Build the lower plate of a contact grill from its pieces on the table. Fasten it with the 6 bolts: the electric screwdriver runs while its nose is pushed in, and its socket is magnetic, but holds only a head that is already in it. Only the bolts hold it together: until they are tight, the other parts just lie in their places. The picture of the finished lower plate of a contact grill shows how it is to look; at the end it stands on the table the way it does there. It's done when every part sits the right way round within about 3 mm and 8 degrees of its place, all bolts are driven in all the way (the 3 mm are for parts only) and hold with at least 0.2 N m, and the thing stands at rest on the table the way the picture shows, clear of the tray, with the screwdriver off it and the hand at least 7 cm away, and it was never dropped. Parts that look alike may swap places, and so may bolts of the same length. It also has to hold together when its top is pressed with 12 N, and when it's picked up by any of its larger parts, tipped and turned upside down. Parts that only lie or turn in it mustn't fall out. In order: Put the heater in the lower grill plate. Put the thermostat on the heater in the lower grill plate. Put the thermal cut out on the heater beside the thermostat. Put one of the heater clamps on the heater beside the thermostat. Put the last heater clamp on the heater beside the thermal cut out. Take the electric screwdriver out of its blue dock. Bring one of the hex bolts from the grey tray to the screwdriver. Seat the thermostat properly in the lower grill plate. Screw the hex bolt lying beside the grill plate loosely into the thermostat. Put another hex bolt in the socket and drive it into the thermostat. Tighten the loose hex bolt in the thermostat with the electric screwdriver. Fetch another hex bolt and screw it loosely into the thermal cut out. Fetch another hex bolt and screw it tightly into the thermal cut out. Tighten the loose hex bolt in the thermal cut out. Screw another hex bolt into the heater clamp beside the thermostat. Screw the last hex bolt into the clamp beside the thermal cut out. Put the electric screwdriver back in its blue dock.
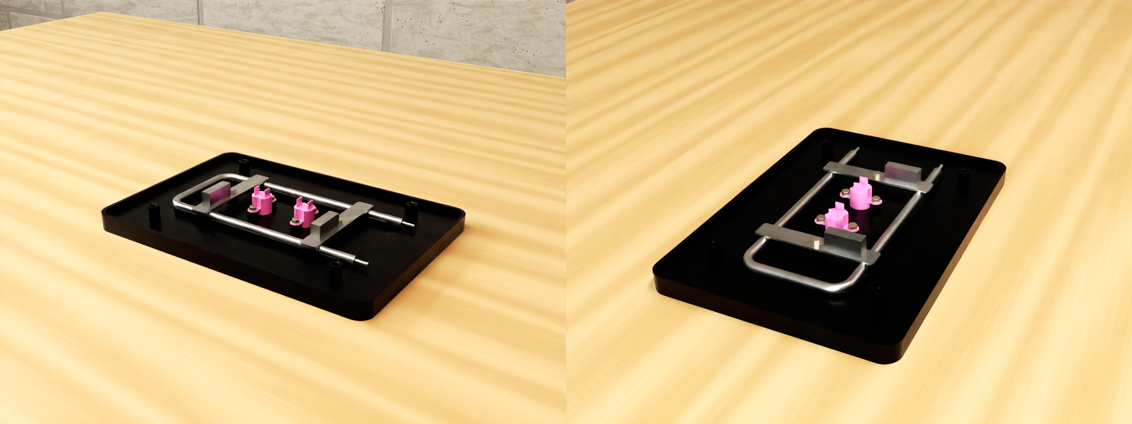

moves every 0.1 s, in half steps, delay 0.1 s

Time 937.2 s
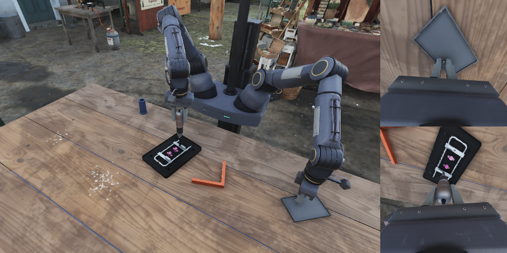C539 R492636428501600501401500517035e479551501 L608675359500600501445501417011e625576424

R500508503
hold
hold
hold
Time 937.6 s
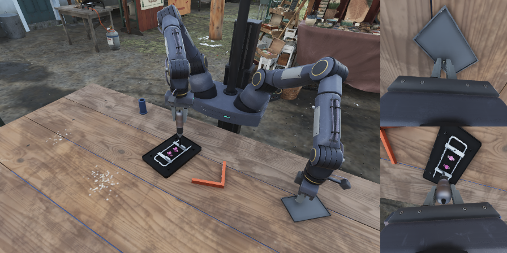C539 R492636428500600501401500517035e479551501 L608675359500600500445501417011e625575424

hold
hold
hold
hold
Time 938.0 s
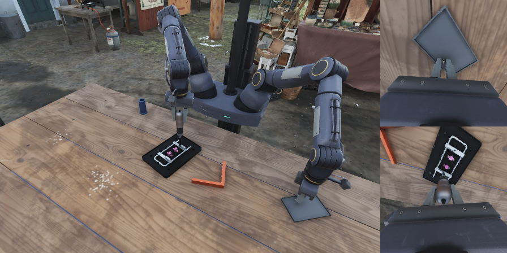C539 R492636428500600501401500517035e479551501 L608675359500600500445501417011e625576424

hold
hold
hold
hold
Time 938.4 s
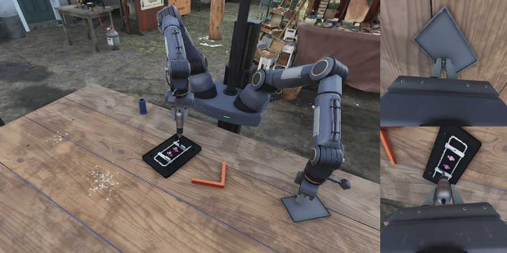C539 R492636428500600501401500517035e479551501 L608675359500600500445501417011e625576424

hold
hold
hold
hold
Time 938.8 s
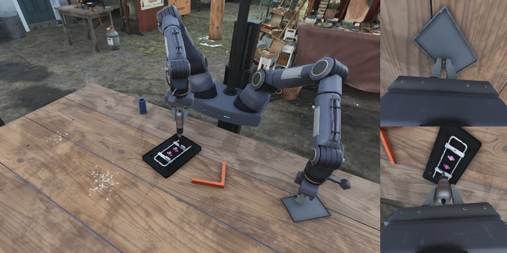C539 R492636428500600501401500517035e479551501 L608675359500600500445501417011e625575424

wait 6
R498502504
R498498504
hold
hold
R500504503
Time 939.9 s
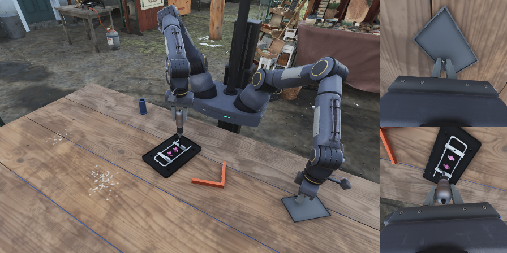C539 R492636428500600500401500517035e479551502 L608675359500600501445501417011e625576424

R500508503
hold
hold
R498506504
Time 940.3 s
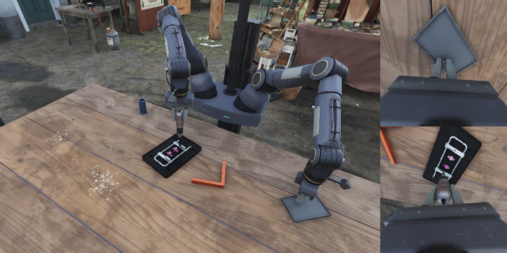C539 R492636428500600501401500516035e479551501 L608675359500600500445501417011e625575424

hold
hold
hold
hold
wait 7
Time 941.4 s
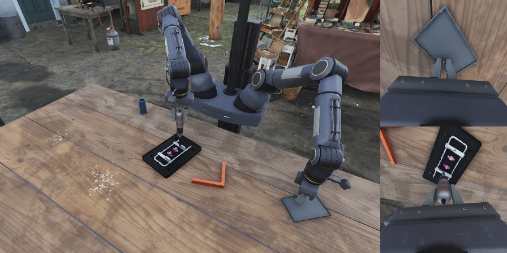C539 R492636428500600500401500517035e479551501 L608675359500600500445501417011e625575424

hold
hold
hold
hold
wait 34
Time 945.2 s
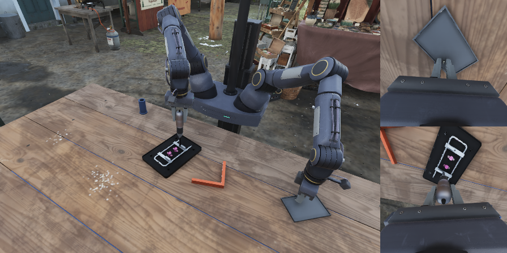C539 R492636428500600500401500517035e479551501 L608675359500600500445501417011e625575424

R500500503 L501502502
R498492501 L500510500
R498478504 L502514499
R498462504 L500510500
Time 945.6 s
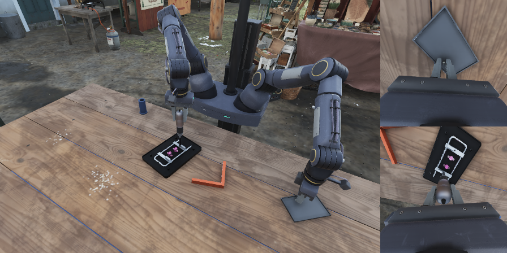C539 R492636428500600501401500517035e479551501 L608676359500600501445501417011e625576423

R500448503 L501504502
R500450500 L500502503498500501489
R498460501
R500472503 L500498503
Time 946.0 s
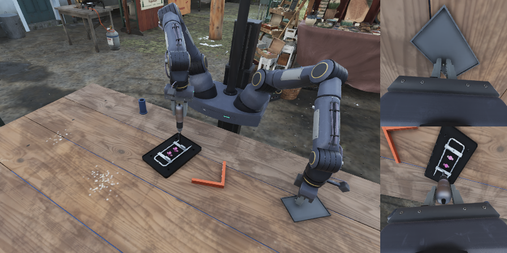C539 R492628428500600501401500517035e480549504 L609678359500600500445500417011e626577423

R500482503
hold
hold
hold
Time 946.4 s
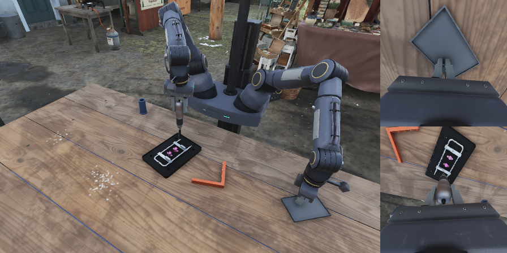C539 R492624428500600501401500517035e480548504 L609678359500600500445500417006e626577423

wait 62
L501498502
L506496498
L512496495
L513498494
L513500494
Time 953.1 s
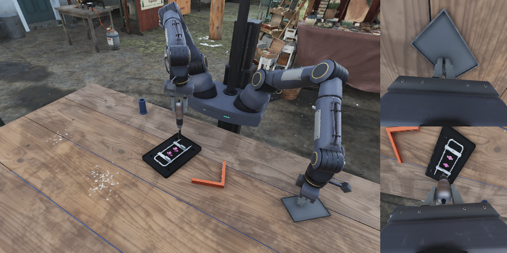C539 R492624428500600501401500517035e480548504 L610678358500600500445500417006e626578422

L513498494
L510498497
hold
L498498501499500498515
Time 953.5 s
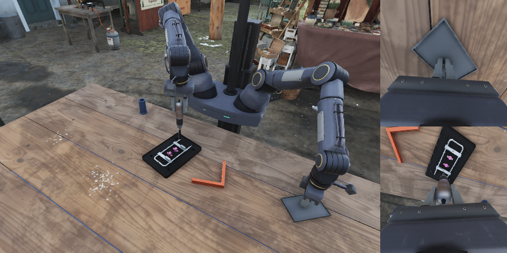C539 R492624428500600501401500517035e480548504 L613678357500600500445500417006e627579422

L498498501499500498505
hold
hold
hold
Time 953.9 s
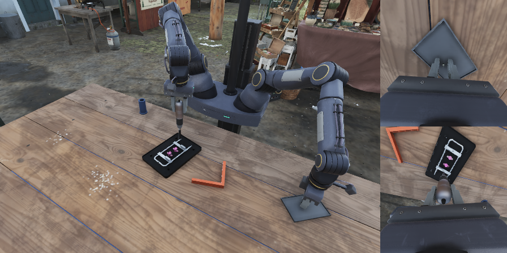C539 R492624428500600501401500517035e480548504 L613678357500600500445500417021e627579422

hold
hold
hold
hold
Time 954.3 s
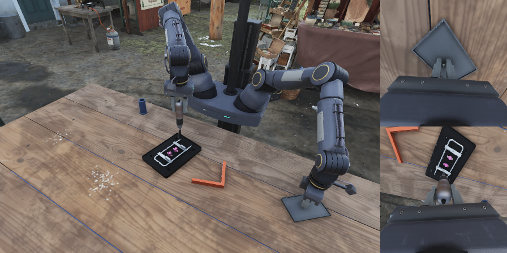C539 R492624428500600501401500517035e480548504 L613678356500600500445500417011e627579422

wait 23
L498498504
L494498508
L489496512
L486496512
L488496510
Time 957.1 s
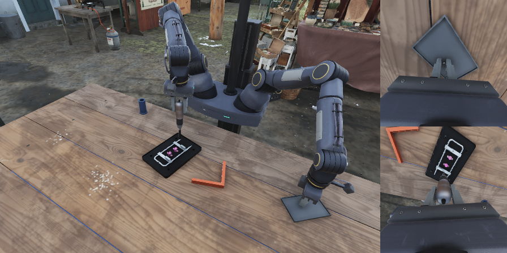C539 R492624428500600501401500517035e480548504 L611678358500600500445500417011e627578422

L488498510
L489500509
hold
hold
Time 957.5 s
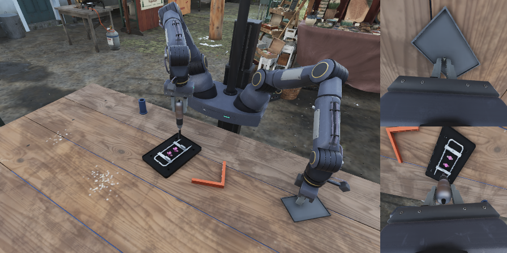C539 R492624428500600501401500517035e480548504 L609678359500600500445500417011e626577423

L498498501500500500489
hold
hold
hold
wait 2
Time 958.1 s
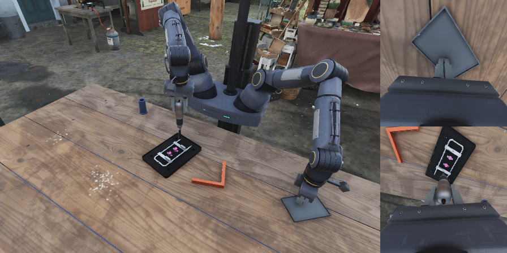C539 R492624428500600501401500517035e480548504 L609678359500600500445500417001e626577423

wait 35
R501494504 L500494503
R506490508 L498486501
R516484513 L495474504501498502500
R531476521 L485466513505490503500
R546468527 L471464524509478505500
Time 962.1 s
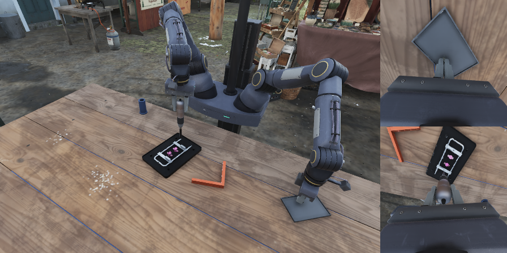C539 R494622430500600501401500517035e481547506 L609675359500600501446500416001e626575424

R558460529 L451472541516462507500
R564458530 L437482556525450508500
R559458526 L422490568530438508500
R545464522 L418494574536434506500
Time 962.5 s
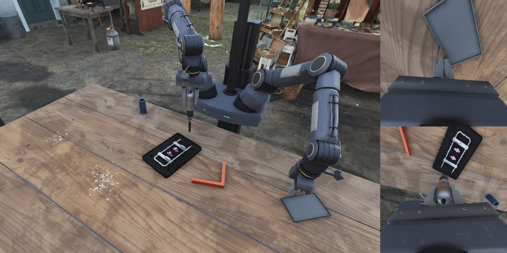C539 R505615434500600500401500517035e485544510 L599670367494599511468508406001e623572425

R530474517 L412492576539432503500
R517482511 L410490576541434499500
L411488572543434495500
R503496503 L410488573546436493500
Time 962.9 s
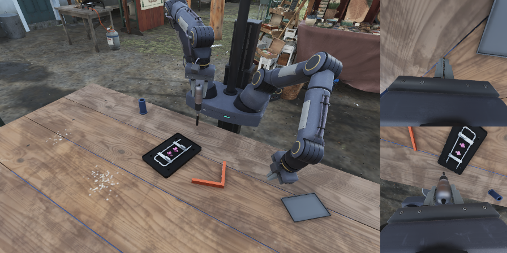C539 R512610438500600501401500517035e487542512 L581669382481593531514534407001e618571424

R500498503 L411488575548438489500
L411490577550440484500
L408488577551442483500
L407486578553444479500
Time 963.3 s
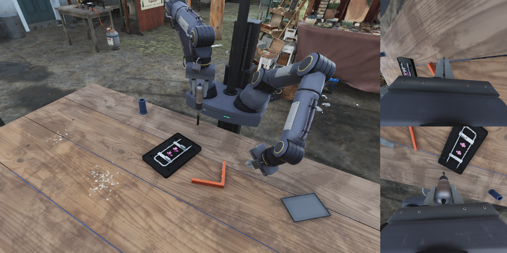C539 R512610438500600501401500517035e487542512 L560667399469579552558559444001e609572422

L411486577554448478500
L412484579556450474500
L412482576559454471500
L413482573559458471500
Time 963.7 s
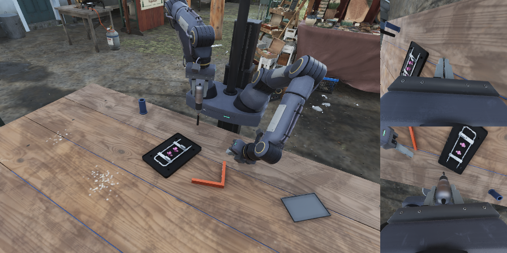C539 R512610438500600501401500517035e487542512 L544664412460564565579561489001e603574420

L413484573561462467500
L414488572560466465500
L420488567558470467500
L433488557551476470500
